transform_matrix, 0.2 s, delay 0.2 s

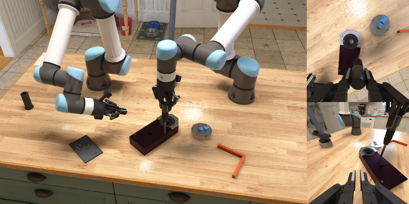R 431 -177 135, -45 78 -44, 87 50 0, 10. L 459 33 219, -1 0 -100, 50 87 0, 30. Camera 1408 142 1025, -76 -13 -64, -16 99 -1
right matrix: -0.217 0.866 -0.451 0.431 0.383 0.500 0.776 -0.177 0.898 -0.004 -0.441 0.135; gripper: 0.010
left matrix: -0.865 0.501 -0.006 0.459 0.501 0.866 -0.001 0.033 0.005 -0.004 -1.000 0.219; gripper: 0.030

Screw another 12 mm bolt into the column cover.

right matrix: -0.218 0.866 -0.451 0.431 0.384 0.500 0.776 -0.177 0.897 -0.004 -0.441 0.135
left matrix: -0.865 0.501 -0.002 0.459 0.501 0.865 0.000 0.033 0.002 -0.001 -1.000 0.215; gripper: 0.000
